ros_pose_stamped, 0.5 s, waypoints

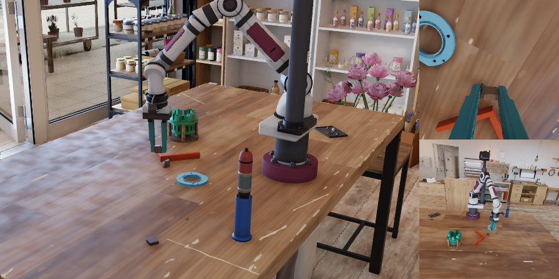R 344 211 74, -1 -5 -100, 93 36 -2, 24. Camera -580 1514 665, 47 -82 -33, -86 -51 3
pose: {position: {x: 0.3444, y: 0.2108, z: 0.0736}, orientation: {x: 0.564, y: 0.826, z: -0.023, w: 0.012}}
gripper: {position: 0.0238}

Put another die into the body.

pose: {position: {x: 0.4152, y: 0.0600, z: 0.1321}, orientation: {x: 0.315, y: 0.948, z: -0.033, w: -0.035}}
gripper: {position: 0.0000}
